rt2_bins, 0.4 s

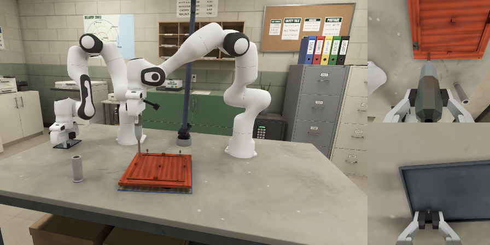R 257 -667 16, 0 0 -100, -100 -5 0, 11. L 351 -162 238, 0 1 -100, 98 17 0, 34. Camera 1290 263 494, -95 -20 -25, -21 98 3

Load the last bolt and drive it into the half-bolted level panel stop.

0 128 128 128 128 128 128 255 128 128 129 128 128 128 255
